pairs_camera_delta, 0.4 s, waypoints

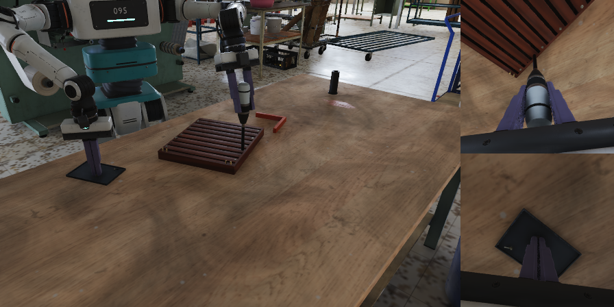R -404 53 1047, -1 88 47, -98 8 -16, 2. L 44 -141 1059, 17 97 18, 87 -23 44, 37. Base. Camera 559, 0 -88 -47

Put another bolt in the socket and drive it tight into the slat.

R: position x=+8 y=-24 z=+0 rotation rx=+2.3 ry=-3.7 rz=-7.4 grip=-2 | L: position x=+0 y=+7 z=+4 rotation rx=+0.0 ry=+0.0 rz=+0.1 grip=-36 | base forward=+0 left=+0 turn_left=+0.0
